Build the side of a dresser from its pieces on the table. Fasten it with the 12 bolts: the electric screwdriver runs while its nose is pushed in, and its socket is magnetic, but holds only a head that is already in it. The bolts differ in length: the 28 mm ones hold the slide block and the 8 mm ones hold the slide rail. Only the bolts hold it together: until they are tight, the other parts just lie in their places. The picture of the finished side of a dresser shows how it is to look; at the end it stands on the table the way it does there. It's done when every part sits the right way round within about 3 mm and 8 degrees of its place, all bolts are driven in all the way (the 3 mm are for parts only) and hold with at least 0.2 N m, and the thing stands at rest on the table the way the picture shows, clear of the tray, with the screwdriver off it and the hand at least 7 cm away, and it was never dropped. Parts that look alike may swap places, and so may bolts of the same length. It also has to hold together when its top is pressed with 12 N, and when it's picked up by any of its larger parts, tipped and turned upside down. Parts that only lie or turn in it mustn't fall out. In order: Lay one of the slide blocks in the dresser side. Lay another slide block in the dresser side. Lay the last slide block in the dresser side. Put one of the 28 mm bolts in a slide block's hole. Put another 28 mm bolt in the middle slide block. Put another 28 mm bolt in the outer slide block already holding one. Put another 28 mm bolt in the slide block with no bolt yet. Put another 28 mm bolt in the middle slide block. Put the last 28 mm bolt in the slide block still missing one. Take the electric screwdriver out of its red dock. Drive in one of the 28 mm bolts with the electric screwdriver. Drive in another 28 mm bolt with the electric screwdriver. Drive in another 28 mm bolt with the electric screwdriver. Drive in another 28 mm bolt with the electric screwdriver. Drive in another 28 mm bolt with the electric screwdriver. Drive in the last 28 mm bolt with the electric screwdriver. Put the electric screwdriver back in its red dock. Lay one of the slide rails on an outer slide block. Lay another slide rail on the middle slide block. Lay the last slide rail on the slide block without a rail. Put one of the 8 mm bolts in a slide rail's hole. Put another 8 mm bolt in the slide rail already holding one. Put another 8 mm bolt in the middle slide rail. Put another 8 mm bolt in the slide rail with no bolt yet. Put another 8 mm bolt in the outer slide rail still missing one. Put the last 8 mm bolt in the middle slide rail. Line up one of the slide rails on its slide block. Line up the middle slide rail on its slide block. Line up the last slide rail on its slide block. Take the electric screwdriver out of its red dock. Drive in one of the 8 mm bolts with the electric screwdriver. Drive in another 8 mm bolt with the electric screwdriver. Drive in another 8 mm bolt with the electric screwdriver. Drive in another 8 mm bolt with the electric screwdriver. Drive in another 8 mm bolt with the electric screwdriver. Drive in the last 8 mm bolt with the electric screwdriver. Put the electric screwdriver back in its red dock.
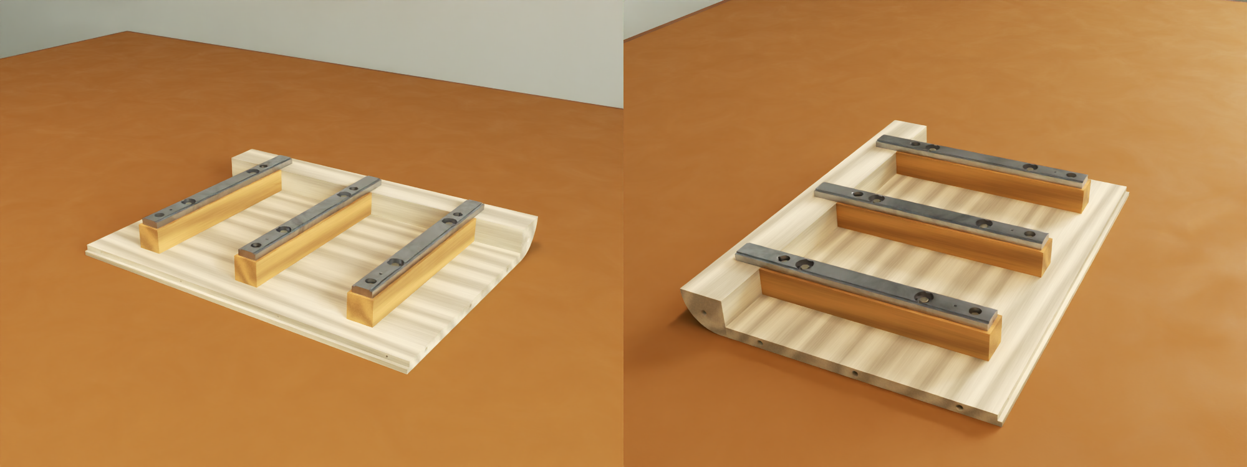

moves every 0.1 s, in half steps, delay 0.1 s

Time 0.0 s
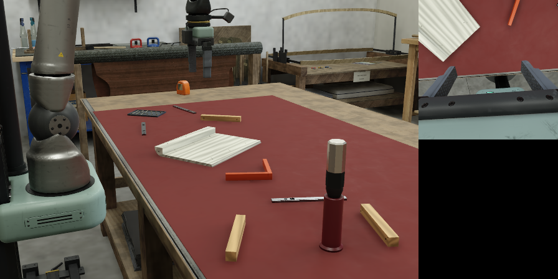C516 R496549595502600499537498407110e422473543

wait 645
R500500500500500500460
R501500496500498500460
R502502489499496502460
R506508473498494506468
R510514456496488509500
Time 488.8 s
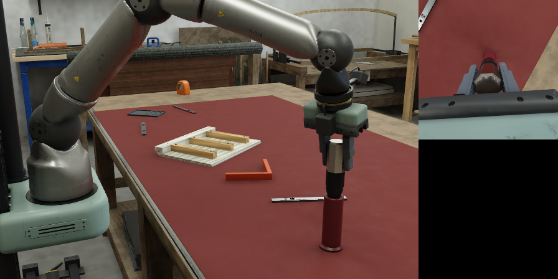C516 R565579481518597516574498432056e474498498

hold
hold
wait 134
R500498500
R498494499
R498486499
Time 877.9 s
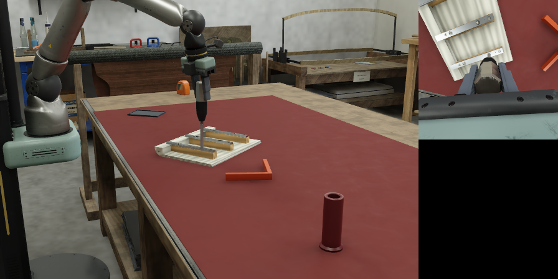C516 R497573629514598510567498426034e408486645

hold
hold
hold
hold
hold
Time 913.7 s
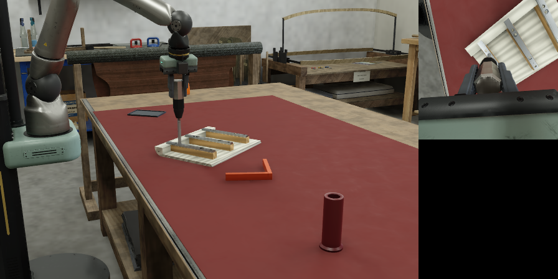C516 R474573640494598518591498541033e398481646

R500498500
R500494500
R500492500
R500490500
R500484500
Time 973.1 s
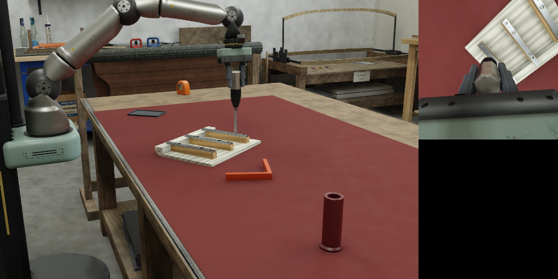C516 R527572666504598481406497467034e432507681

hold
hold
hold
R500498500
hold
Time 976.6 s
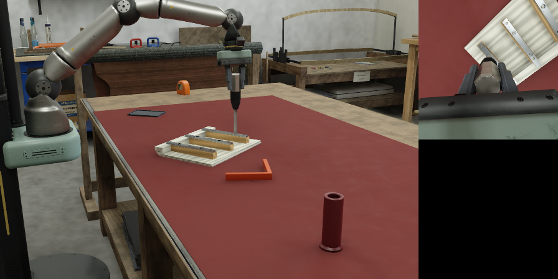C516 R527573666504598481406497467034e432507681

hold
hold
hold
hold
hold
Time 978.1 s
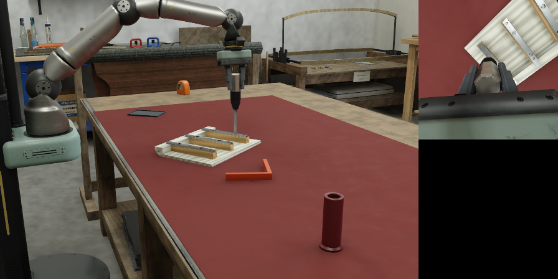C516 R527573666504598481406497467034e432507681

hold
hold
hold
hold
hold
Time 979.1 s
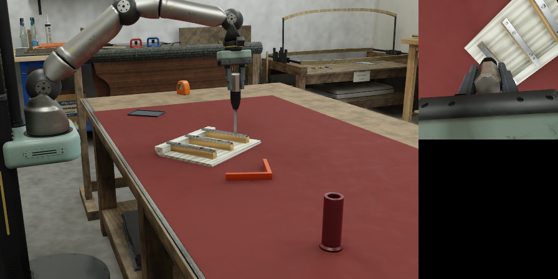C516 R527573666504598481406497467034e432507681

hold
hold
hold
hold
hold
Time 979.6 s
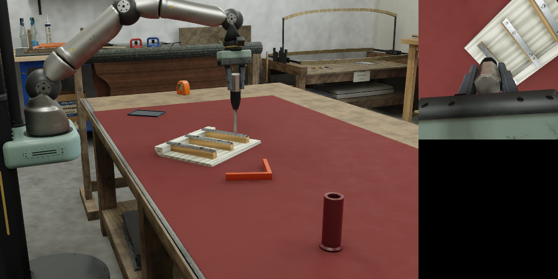C516 R527573666504598481406497467034e432507681

hold
hold
hold
hold
hold
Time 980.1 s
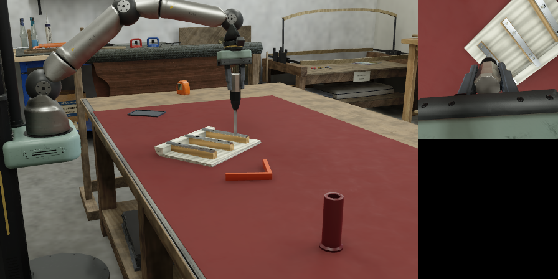C516 R527573666504598481406497467034e432507681

hold
hold
hold
hold
hold
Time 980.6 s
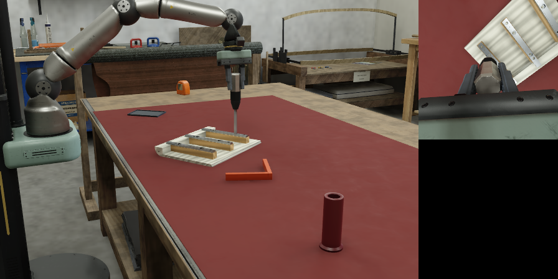C516 R527573666504598481406497467034e432507681

hold
hold
hold
hold
hold
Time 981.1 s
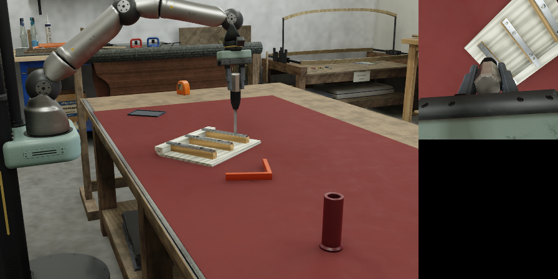C516 R527573666504598481406497467034e432507681

hold
hold
hold
hold
hold
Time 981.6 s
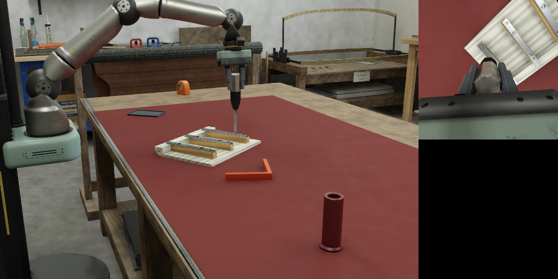C516 R527573666504598481406497467034e432507681

hold
hold
hold
hold
hold
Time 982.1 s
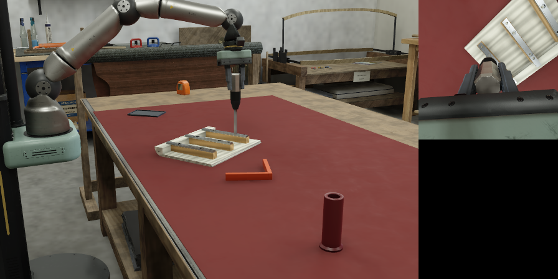C516 R527573666504598481406497467034e432507681

hold
hold
hold
hold
hold
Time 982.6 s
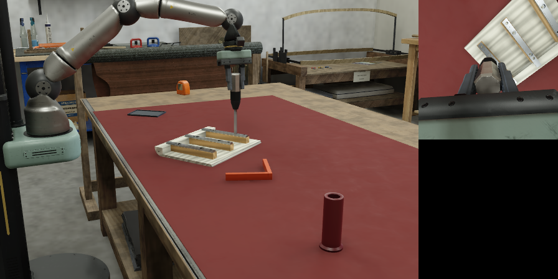C516 R527573666504598481406497467034e432507681

hold
hold
hold
hold
R500510500
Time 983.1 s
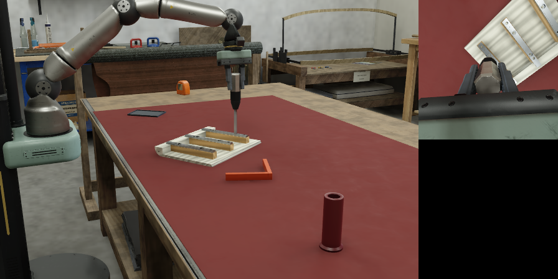C516 R527573666504598481406497467034e432507681

R500508500
R500502500
R500496500
R500494500
R500490500
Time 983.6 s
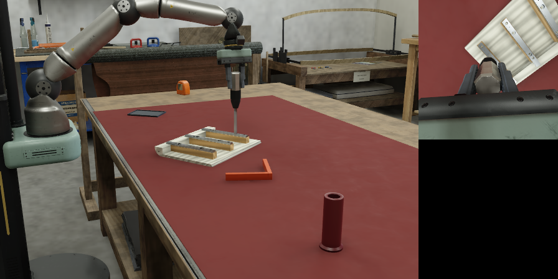C516 R527572666504598481406497467034e432507681

R500486500
R499480502
R499482502
R495482504
R479478510
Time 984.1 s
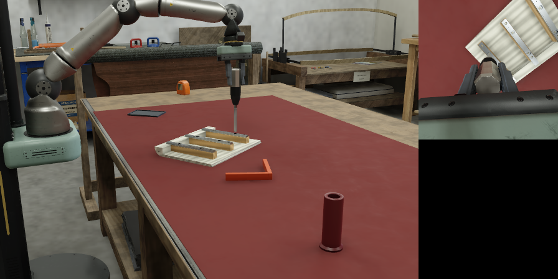C516 R527569666504598481406497467034e431506681

R461476522
R441480535
R432492541
R438506536
R457516524
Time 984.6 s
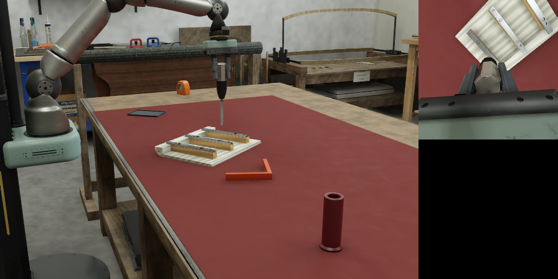C516 R512566675504598481406498467033e417494686

R478516512
R492510504
hold
hold
hold
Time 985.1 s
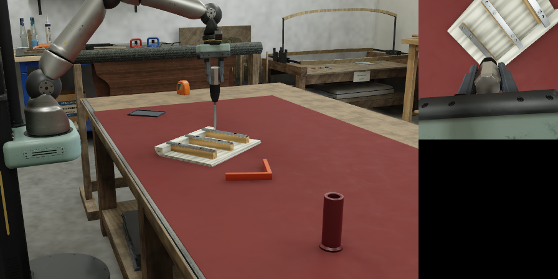C516 R509569677504598481406497467033e415493686

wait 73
R499498502
hold
R498500503
R497504505
R497504508
R497504508
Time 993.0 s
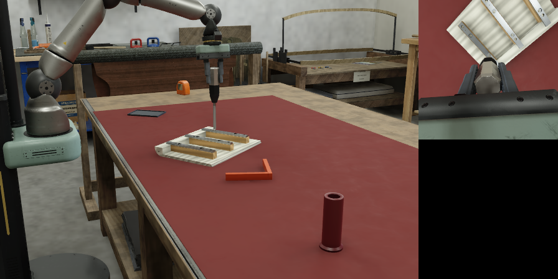C516 R508570678504598481406497467033e415493687

R498504506
hold
R499502502
R500502500500494500500
R500502500500486500500
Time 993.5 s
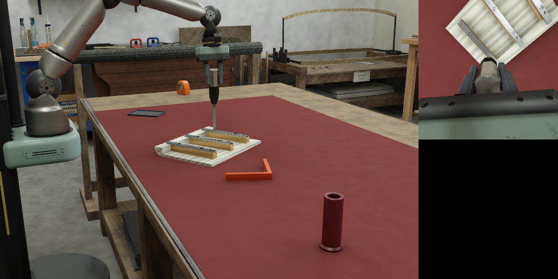C516 R508571679504598481406497466033e415493687

R500500500500476500500
R500500500500468500500
R500500500499466502500
R500500500500466500500
R500500500500466500500
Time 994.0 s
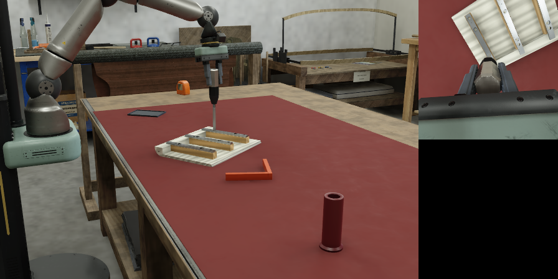C516 R509571679510598483420498441033e413490684

R500500500499466502500
R502500501499466502500
R499500502500466500500
R499500502500466500500
R502500501499466502500
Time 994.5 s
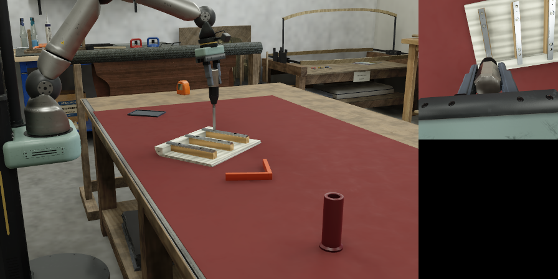C516 R509571680515598487443498418033e411488681

R502500501499466502500
R500498500500466500500
R498496499498466499500
R500496500498466499500
R501498503500468500500
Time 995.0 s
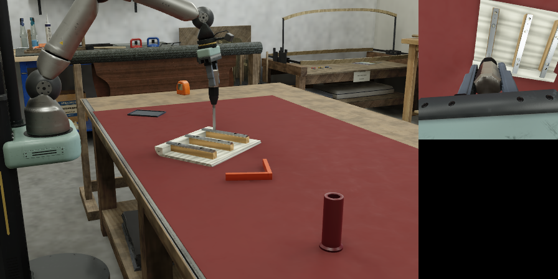C516 R509572682518598492473498404033e410487677

R499498502500472500500
R499498502498484499500
R499498502500494500500
hold
hold
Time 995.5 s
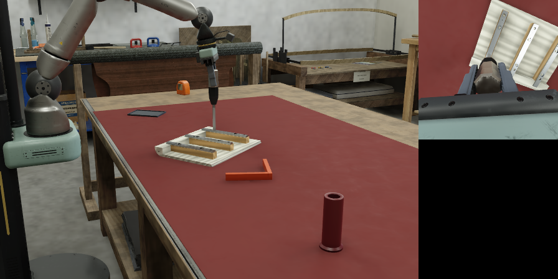C516 R508572682519598495486498401033e410487676

hold
hold
hold
hold
hold
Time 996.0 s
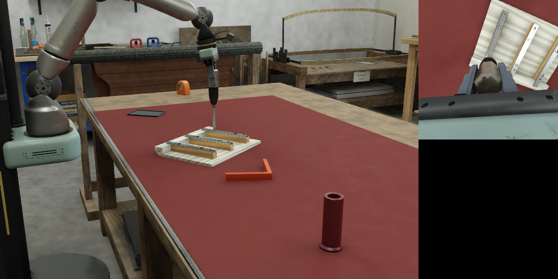C516 R508572682519598495486497401033e410487676

hold
hold
hold
hold
hold
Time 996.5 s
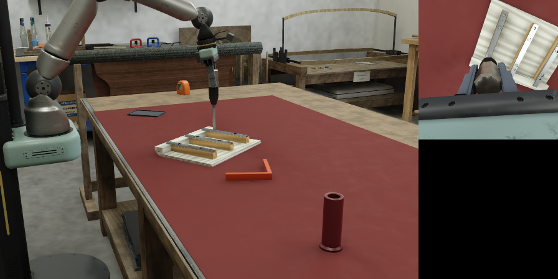C516 R508572682519598495486497401033e410487676

R500500500
hold
R500502500
R500504500
R500506500
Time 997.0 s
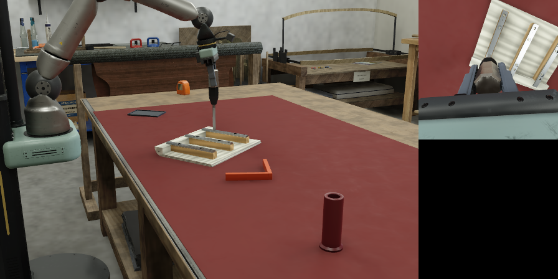C516 R508572682519598495486498401033e410487676

R500508500
R500508500
R500508500
R500508500
hold
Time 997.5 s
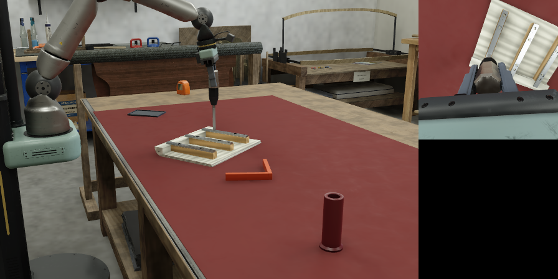C516 R508572682519598495486498401033e410487676

R500508500
hold
R500510500
hold
hold
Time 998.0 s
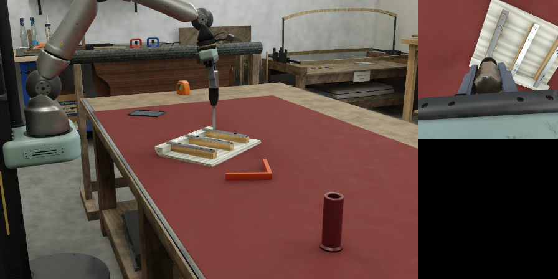C516 R508573682519598495486498401033e410487676

hold
R500508500
R500510500
hold
hold
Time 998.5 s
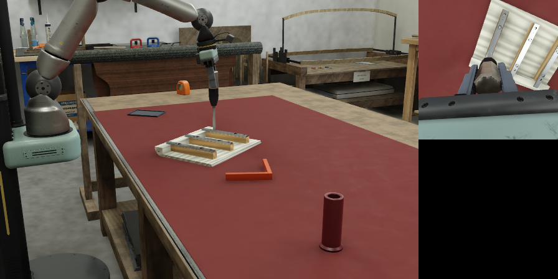C516 R508573682519598495486498401033e411487676

R500510500
hold
R500510500
R500510500
hold
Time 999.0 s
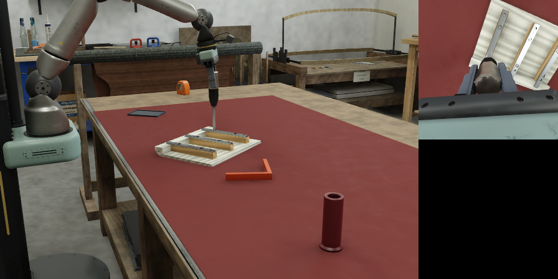C516 R508573682519598495486498401033e411487676

R500510500
R500512500
hold
hold
R500512500
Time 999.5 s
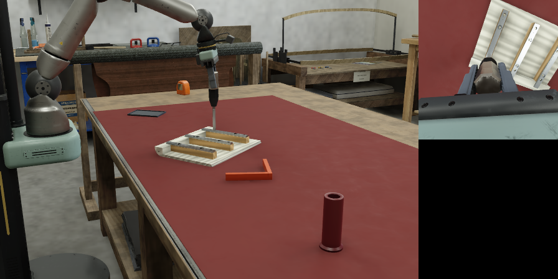C516 R508573682519598495486498401033e411487676

hold
hold
R502514501
hold
hold
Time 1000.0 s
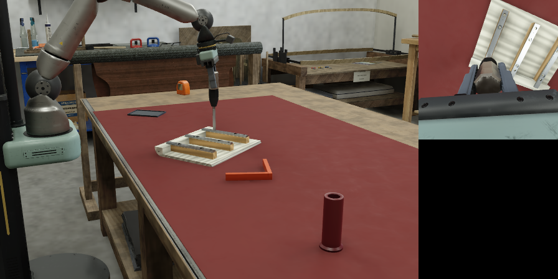C516 R508573682519598495486498401033e411487676

hold
hold
hold
hold
hold
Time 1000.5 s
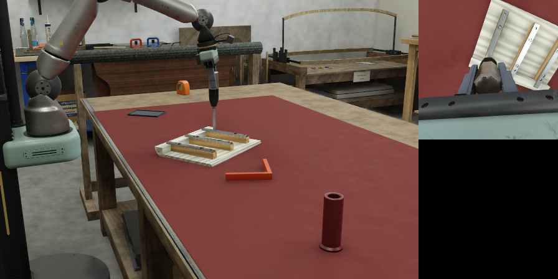C516 R508573682519598495486498401033e411487676

hold
hold
hold
hold
hold
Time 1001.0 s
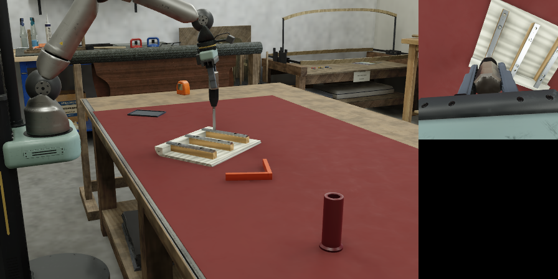C516 R508573682519598495486498401033e411487676

hold
hold
hold
hold
hold
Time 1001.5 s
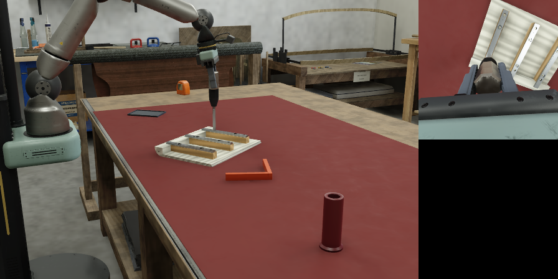C516 R508573682519598495486498401033e411487676

hold
hold
hold
hold
hold
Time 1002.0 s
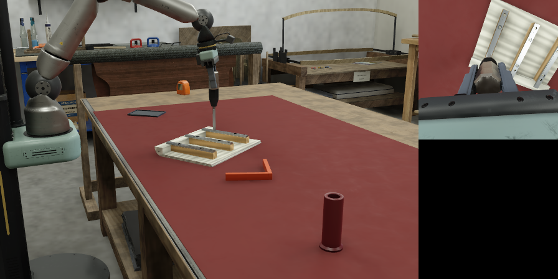C516 R508573682519598495486498401033e411487676

hold
hold
hold
hold
hold
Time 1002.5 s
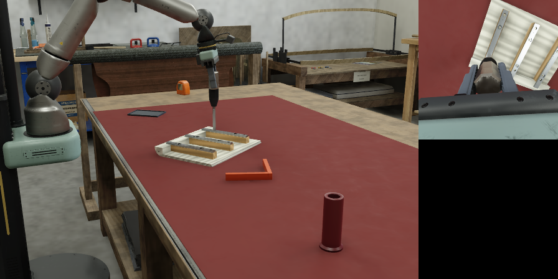C516 R508573682519598495486498401033e411487676

hold
hold
hold
hold
hold
